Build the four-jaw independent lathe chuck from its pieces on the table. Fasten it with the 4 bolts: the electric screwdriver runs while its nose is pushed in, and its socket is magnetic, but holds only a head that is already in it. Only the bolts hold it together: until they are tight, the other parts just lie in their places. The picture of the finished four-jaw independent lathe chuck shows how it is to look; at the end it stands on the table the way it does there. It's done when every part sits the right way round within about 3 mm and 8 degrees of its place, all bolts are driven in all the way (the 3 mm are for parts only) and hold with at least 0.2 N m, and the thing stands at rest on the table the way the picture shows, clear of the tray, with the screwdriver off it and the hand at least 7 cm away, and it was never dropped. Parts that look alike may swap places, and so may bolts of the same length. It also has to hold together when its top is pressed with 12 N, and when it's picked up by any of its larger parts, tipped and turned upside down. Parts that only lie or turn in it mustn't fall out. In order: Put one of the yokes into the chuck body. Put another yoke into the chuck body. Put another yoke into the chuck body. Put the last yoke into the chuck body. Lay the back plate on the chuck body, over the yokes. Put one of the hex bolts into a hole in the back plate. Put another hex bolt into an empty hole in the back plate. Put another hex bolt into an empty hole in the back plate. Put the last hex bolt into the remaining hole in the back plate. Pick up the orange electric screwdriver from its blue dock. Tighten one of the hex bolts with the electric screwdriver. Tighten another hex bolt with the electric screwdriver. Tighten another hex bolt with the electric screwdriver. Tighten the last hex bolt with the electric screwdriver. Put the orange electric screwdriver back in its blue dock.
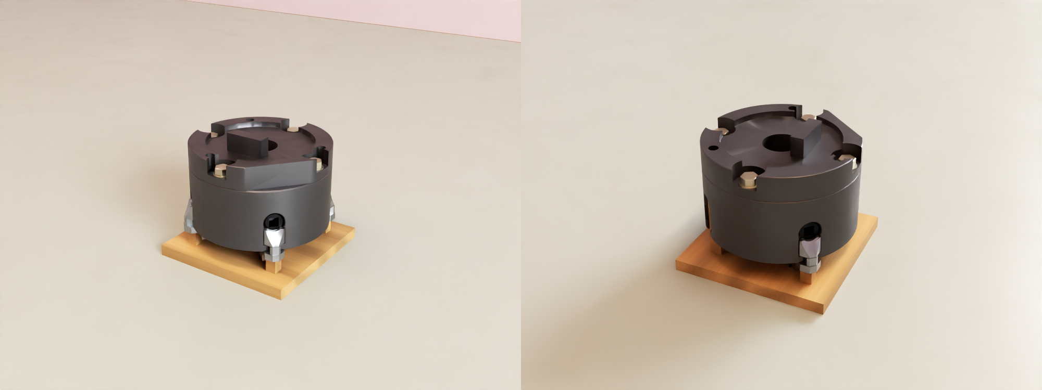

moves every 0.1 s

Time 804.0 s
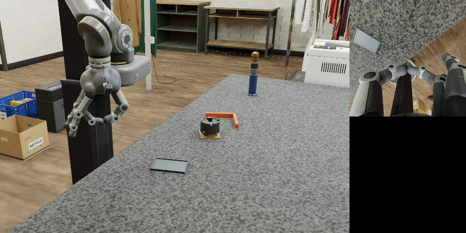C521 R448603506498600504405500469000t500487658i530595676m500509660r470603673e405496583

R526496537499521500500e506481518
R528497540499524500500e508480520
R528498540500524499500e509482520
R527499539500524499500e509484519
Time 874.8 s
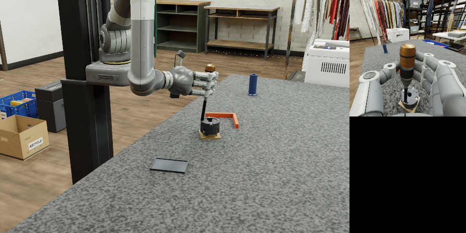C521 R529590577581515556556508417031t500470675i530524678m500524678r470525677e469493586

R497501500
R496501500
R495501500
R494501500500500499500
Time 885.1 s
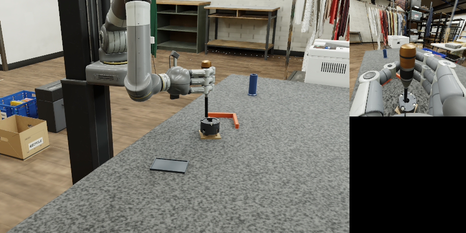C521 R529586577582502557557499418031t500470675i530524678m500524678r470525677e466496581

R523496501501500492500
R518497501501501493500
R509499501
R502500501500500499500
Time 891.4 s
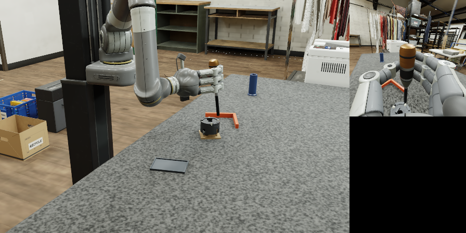C521 R535586577582495557556495418030t500470675i530523678m500524678r470525677e467499578

R498507500
R499510500
R498510499
R499507499
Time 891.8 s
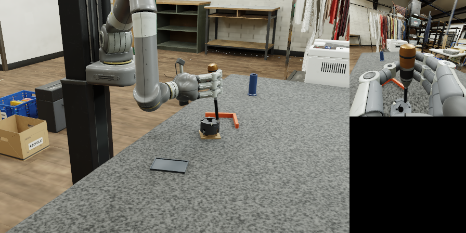C521 R535590577582495557556495418030t500470675i530523678m500524678r470525677e469502577

R500503500
R501501500
hold
R503501500
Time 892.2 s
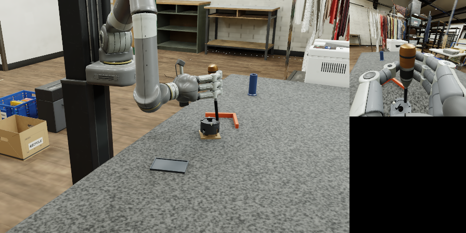C521 R535590577582495557556495418030t500470675i530523678m500524678r470525677e469503576

R504501501
R505501501
R506501500
R507500500500500501500
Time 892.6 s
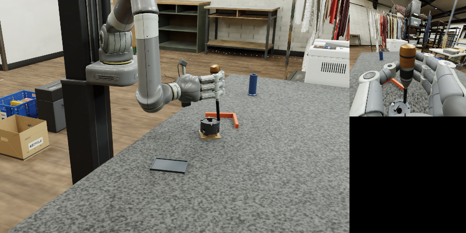C521 R537591577582496557556496418030t500470675i530524678m500524678r470524677e470504576

R507499501499500503500m500488496
R509499502498500506500r500491498
R510499503498501508500
R508499503499501507500
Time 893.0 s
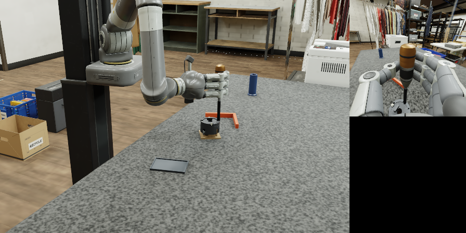C521 R541591578583505556556500417030t500470675i530524678m500524678r470525677e473500581

R504499501499500505500
Rr500490497
R500500500500500501500
hold
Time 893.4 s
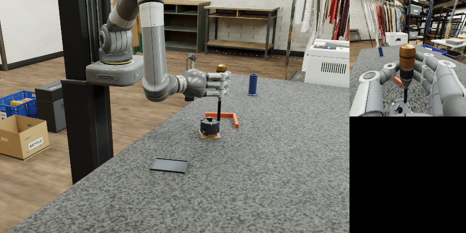C521 R541591578582508556556501417031t500470675i530523678m500524678r470525677e474497584

hold
hold
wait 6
R500501500
R500503500
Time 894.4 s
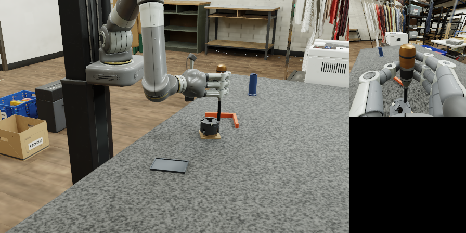C521 R541591578582508556556501417031t500470675i530523678m500524678r470525677e474498584

R499504500
R499504500500500500500
hold
R500503500
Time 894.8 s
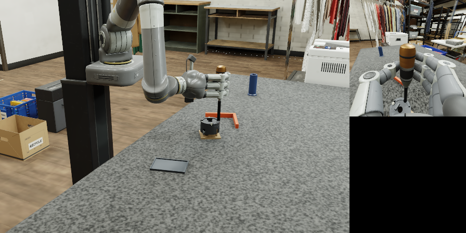C521 R541592578582508556556501417031t500470675i530523678m500524678r470525677e474498583

Rt500521493
R500503500
hold
R500503500
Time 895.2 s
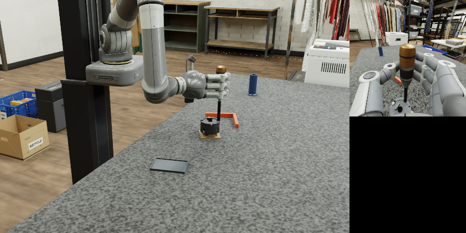C521 R541592578582508556556501417030t500470675i530523678m500524678r470525677e474499583

hold
R500503500
hold
R500503500
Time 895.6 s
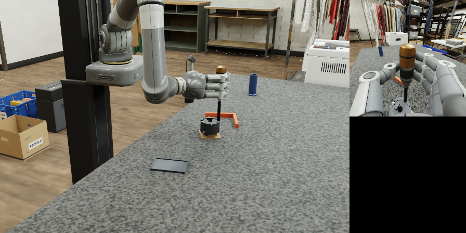C521 R541592578582508556556501417030t500470675i530523678m500524678r470525677e474499583

hold
R500503500
hold
hold
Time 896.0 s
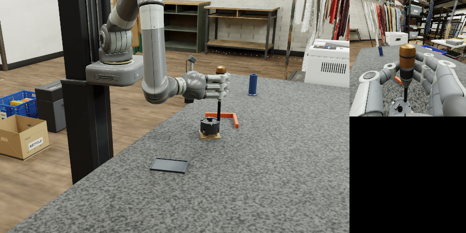C521 R541592578582508556556501417030t500470675i530523678m500524678r470525677e474499583

R500503500
hold
R500503500
hold
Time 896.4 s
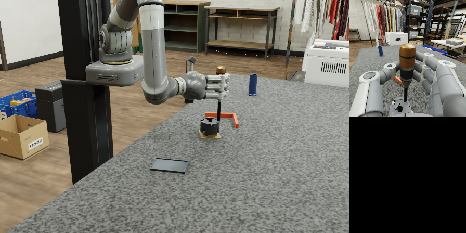C521 R541592578582508556556501417030t500470675i530523678m500524678r470525677e474499583

R501503500
hold
R500503500
hold
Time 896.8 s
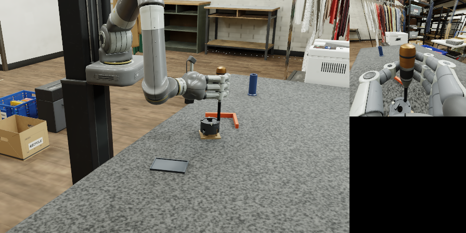C521 R541593578582508556556501417030t500470675i530523678m500524678r470525677e474499583

hold
hold
hold
Rt500519493
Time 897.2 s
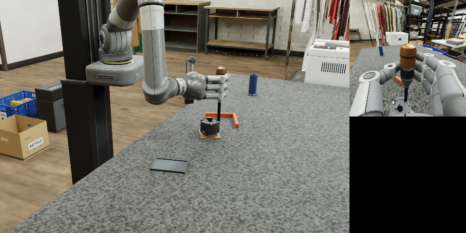C521 R541593578582508557557501418031t500471675i530525678m500525678r470526678e474499582

Rt500519494i500488496m500486495r500488496
hold
hold
Ri500489497
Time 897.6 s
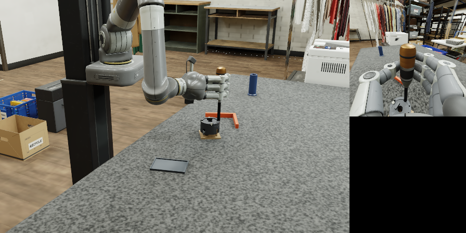C521 R541593578582508556556501417031t500471675i530524678m500524678r470525677e474499582

hold
hold
Ri500490497
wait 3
R500500500
R500497500
R500493500
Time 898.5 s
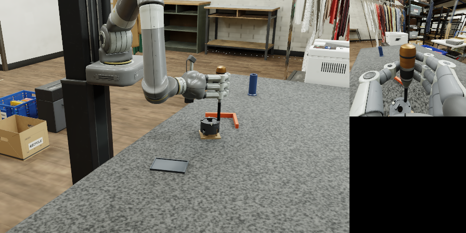C521 R541592578582508556556501417031t500471675i530524678m500524678r470525677e474499583

R500489501
R495485499498500500500
R487485495494500500500t500520493
R483489493492500499500
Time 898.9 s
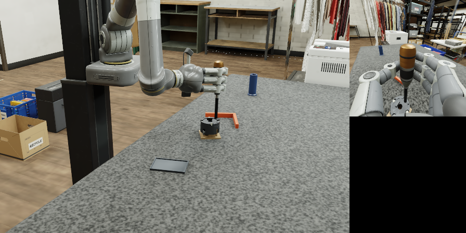C521 R538586577582512555556496417031t500470675i530524678m500524678r470525677e471494586

R483493492493500499500
R487497494495500500500m500488496
hold
hold
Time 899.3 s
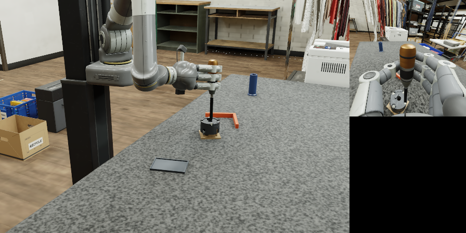C521 R533585575583515555556491418031t500470675i530524678m500524678r470525677e469491588

hold
hold
hold
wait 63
R500502500
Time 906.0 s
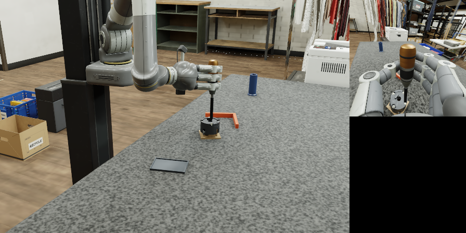C521 R533586575582515555556491418031t500470675i530524678m500524678r470525677e469491588

R500506500e506505498
R500508501
R501509502
R500507501i500489497
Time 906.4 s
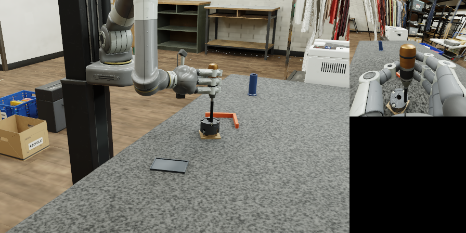C521 R534590575582515555556491418031t500470675i530524678m500524678r470525677e471494587

R500504500
R500502500
R500502499
R500501497
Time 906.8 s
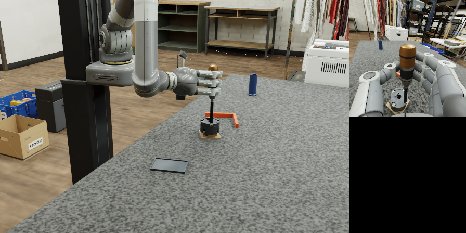C521 R534590575582515555556491418031t500470675i530523678m500524678r470525677e471495586

R500501497
R500501497r500490497
R500501496
R500501495
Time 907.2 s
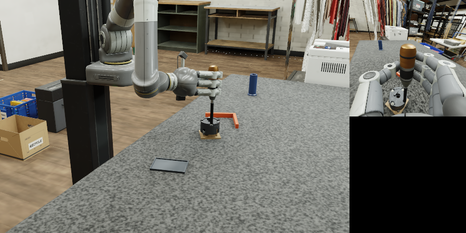C521 R534590573582515555556491418031t500470675i530524678m500524678r470525677e471495585

R500500494501500500500
R499500492503500500500
R499500490505500500500
R500500492506500500500
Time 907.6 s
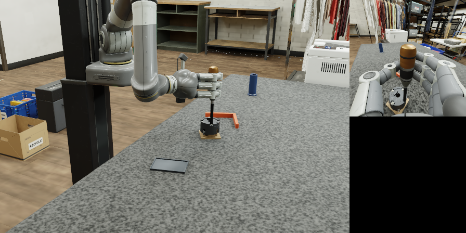C521 R534590570582511556557498418031t500470675i530524678m500524678r470525677e470498582

R500501495504500500500
R500500498502500500500
R500500501
hold
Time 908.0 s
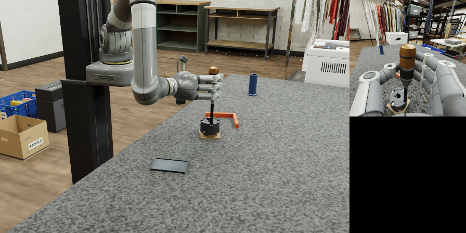C521 R534591569582509556557501418031t500470675i530524678m500524678r470525677e469499580

Rm500488497
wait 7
R500501500
R500502501m500488496
R501504501
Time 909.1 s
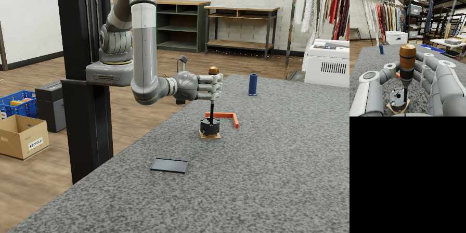C521 R534591570582509556557500418031t500470675i530524678m500524678r470525677e469499580

R501505500
R500504500
hold
R500503500
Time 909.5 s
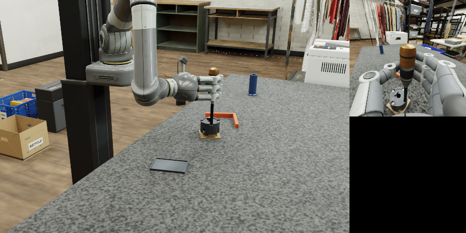C521 R534592570582509556557500418030t500470675i530524678m500524678r470525677e470500579

hold
hold
R500503500
hold
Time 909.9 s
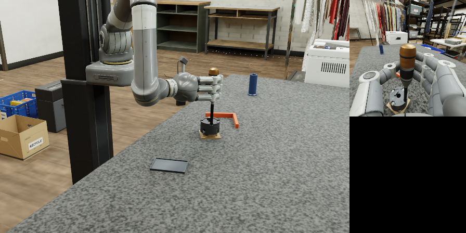C521 R534592570582509556557500418030t500470675i530524678m500524678r470525677e470500579

hold
hold
R500503500
hold
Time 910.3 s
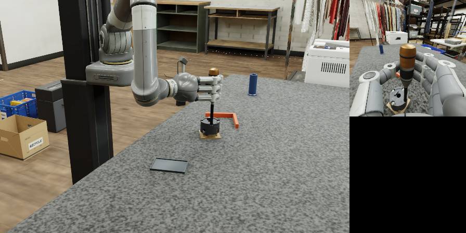C521 R534592570582509556557500418030t500470675i530524678m500524678r470525677e470500579

R500503500
R500503500
R500503500
R500503500
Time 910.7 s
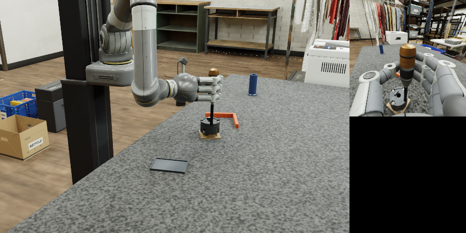C521 R534592570582509556557500418030t500470675i530524678m500524678r470525677e470500579

hold
R500503500
hold
R500503500
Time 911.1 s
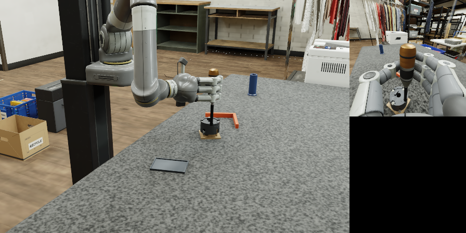C521 R534593570582509556557500418030t500470675i530523678m500524678r470525677e470501579

R500504500
Ri500489496
R500503499
hold
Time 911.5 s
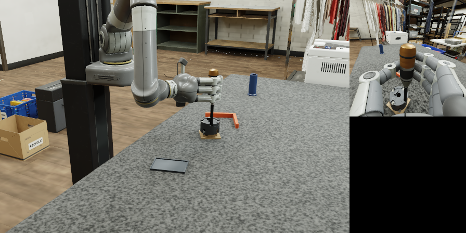C521 R534593570582509556557500418030t500470675i530523678m500524678r470525677e470501579

hold
hold
Rt500518494i500487495m500486495r500488496
Ri500488496m500487496r500489497
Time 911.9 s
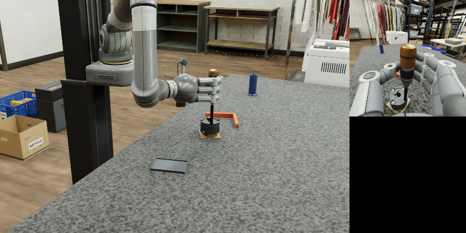C521 R533593570582509557557500418030t500471675i530524678m500525678r470525677e470501579

hold
hold
hold
hold
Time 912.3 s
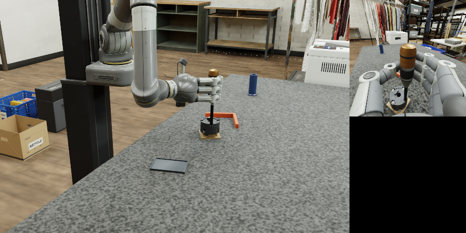C521 R533593570582509556557500418030t500471675i530524678m500525678r470525677e470501579

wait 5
R500502500
R500499500
R500495500
R500490501
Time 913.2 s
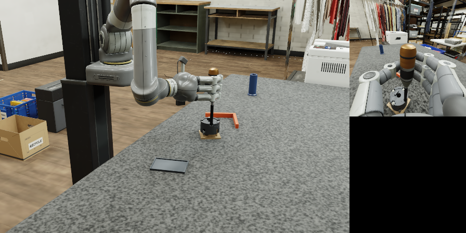C521 R533592570582509556557500418030t500471675i530524678m500525678r470525677e469500579

R500485503501500500500
R500484511504500500500
R499490520506500500500
R499495523507500500500
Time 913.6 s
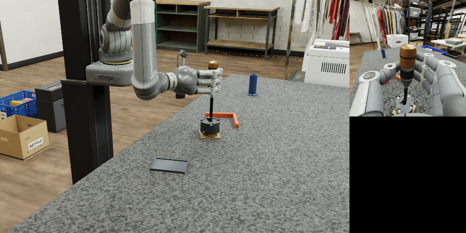C521 R533586574582507557556505418030t500471675i530524677m500525678r470526677e467496583

R499498522507500500500e503499502
R499499513505500500500
R500500505
Ri500489497
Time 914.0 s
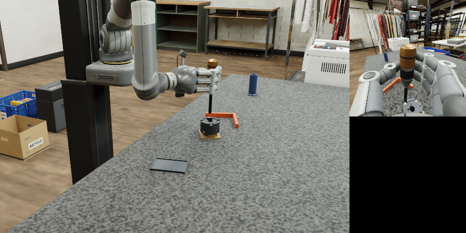C521 R533586581582503557556511418030t500471675i530524677m500525678r470526677e468495583

R500499500
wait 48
Rr500488497
hold
hold
hold
hold
R499501500
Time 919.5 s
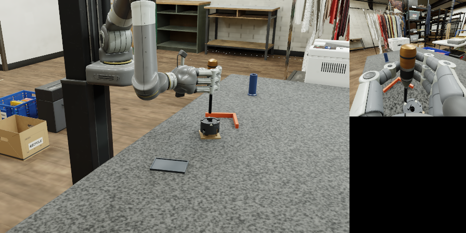C521 R533586580582503557556511418030t500471675i530524678m500525678r470525678e468495583

R499505499
R499508499t500519494
R499509499
R499507499
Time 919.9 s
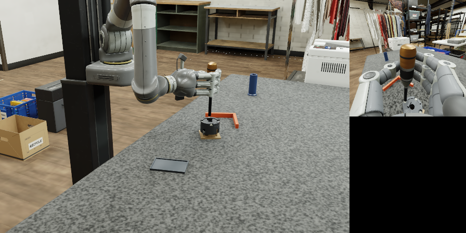C521 R533589580582502557556511418031t500471675i530524678m500524678r470525678e469498581

R500504500r500489496
R500502500
R500501501
R499501502
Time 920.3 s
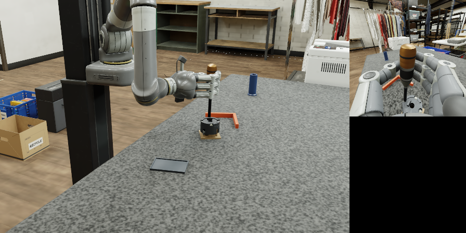C521 R533590580582502557556511418030t500470675i530523678m500524678r470525677e469499580

R499501503
R500500503
R500500504i500490497
R500501505
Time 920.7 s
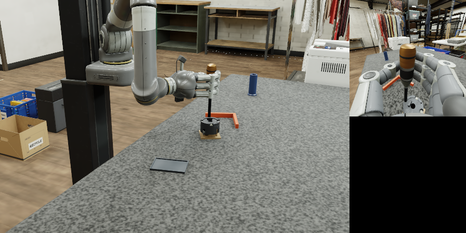C521 R533590581582502557556510418030t500470675i530523678m500524678r470525677e469498581

R500501506499499500500
R500501508497499500500
R500500511494500501500
R500499511493500501500
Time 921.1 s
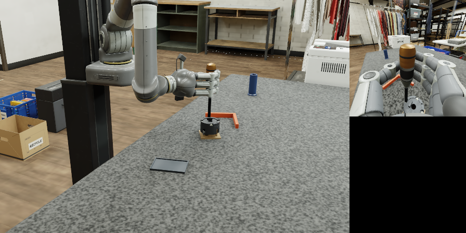C521 R533591583582505557557507418030t500470675i530523678m500524678r470525677e471496584

R500500508494499501500
R501500503496499500500
hold
hold
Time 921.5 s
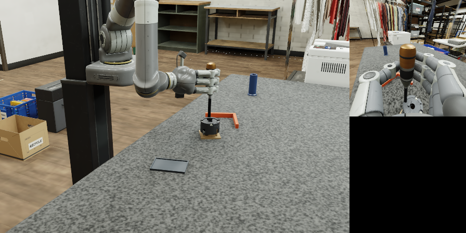C521 R533591586582510557557500418030t500470675i530523678m500524678r470525677e472494587

R500500499
hold
Rr500489497
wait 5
Rt500520493
R500502500
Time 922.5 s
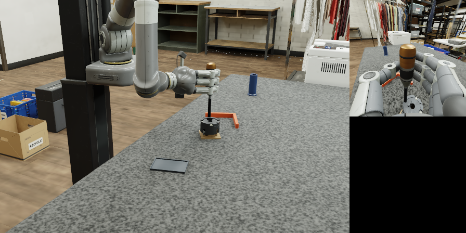C521 R533591586582510557557500418030t500470675i530523678m500524678r470525677e471494587

R500503500
R500504500
R500504500
R500503500
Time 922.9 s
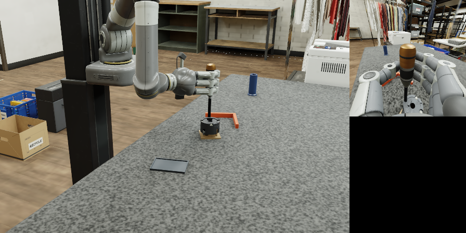C521 R533592586582510557557500418030t500470675i530523678m500524678r470525677e472495586

R500503500
hold
hold
hold
